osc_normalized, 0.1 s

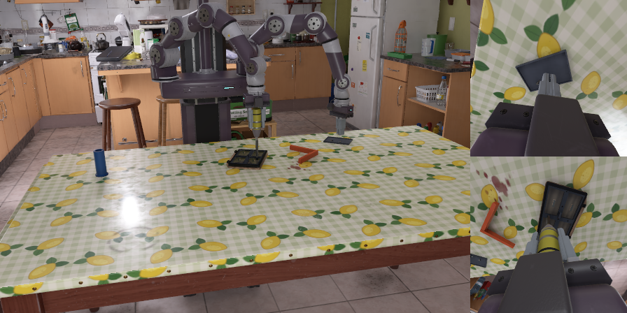R 409 133 151, 0 0 -100, 0 -100 0, 37. L 253 550 44, 0 0 -100, 92 40 0, 2. Base. Camera 2035 -252 602, -93 17 -33, 19 98 -3

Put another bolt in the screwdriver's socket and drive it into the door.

[-0.001, -0.002, 0.035, 0.000, 0.000, 0.000, 0.43, 0.096, -0.071, 0.048, -0.036, -0.006, -0.023, 0.99, 0.000, 0.000, 0.000]
